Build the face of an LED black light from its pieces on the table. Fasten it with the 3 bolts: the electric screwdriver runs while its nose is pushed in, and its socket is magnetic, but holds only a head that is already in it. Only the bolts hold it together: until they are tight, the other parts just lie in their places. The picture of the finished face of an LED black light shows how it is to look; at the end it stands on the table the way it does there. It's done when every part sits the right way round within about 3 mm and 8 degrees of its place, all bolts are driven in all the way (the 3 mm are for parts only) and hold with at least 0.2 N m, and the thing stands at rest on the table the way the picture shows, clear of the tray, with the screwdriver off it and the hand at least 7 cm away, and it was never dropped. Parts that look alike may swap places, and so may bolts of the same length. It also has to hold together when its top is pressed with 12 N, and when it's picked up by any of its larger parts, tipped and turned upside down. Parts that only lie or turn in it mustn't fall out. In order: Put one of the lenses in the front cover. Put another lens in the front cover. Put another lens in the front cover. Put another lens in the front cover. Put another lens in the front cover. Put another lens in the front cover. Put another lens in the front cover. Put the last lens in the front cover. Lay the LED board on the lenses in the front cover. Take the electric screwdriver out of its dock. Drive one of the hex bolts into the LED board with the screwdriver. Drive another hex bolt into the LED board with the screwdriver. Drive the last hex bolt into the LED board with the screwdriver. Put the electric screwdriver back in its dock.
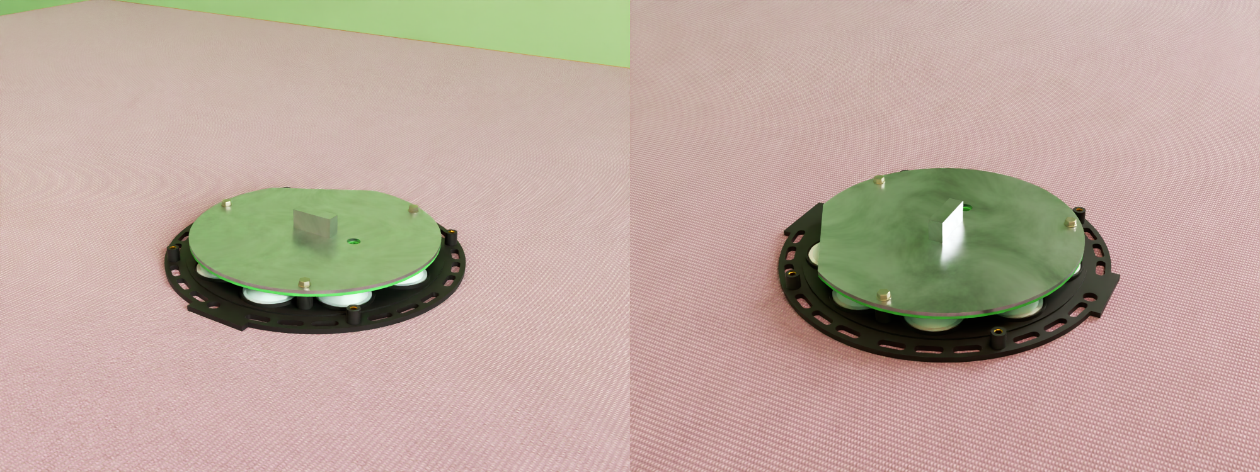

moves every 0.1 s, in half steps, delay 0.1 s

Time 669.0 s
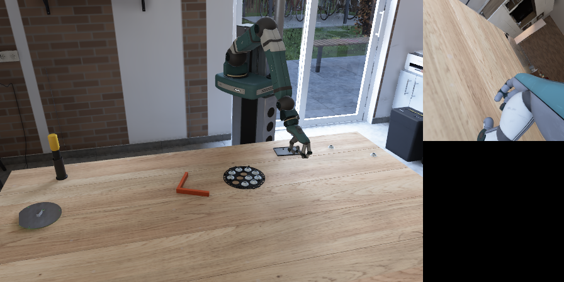C526 R597688587488599489559498420023t517521606i517574608m507543574e563563660

R590498564505488493500
R588498570507490494500
R587500571507490494500
R588500570507490494500
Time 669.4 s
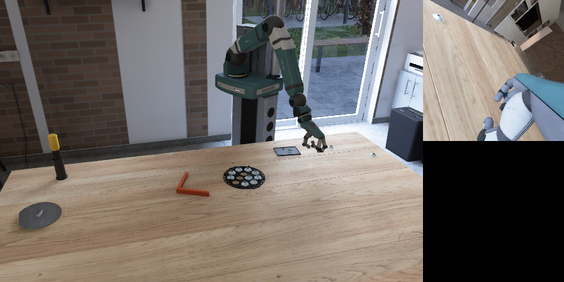C526 R616687600493599492566498424023t517521606i517574608m507543574e572562666

R584500574507490494500
R577500580506488496500
R571502584506488496500
R568504585507490494500
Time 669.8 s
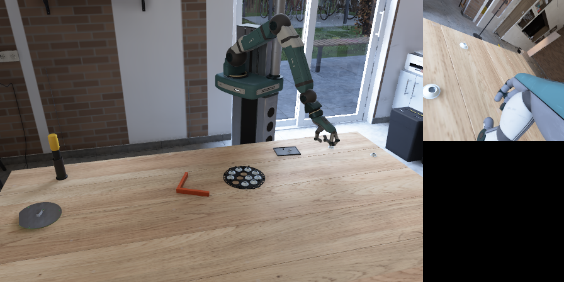C526 R633687616497600496572499430023t517521606i517574608m507543574e580562673

R561520578506492496500
R545544562505492498500
R530556543
R514550523
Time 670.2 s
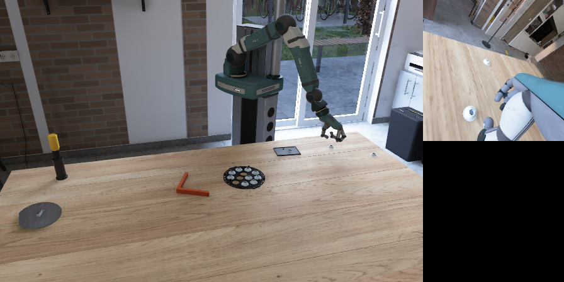C526 R643692630499600500575500434023t517521606i517574608m507543574e585564677

R502534510501500498500
hold
hold
hold
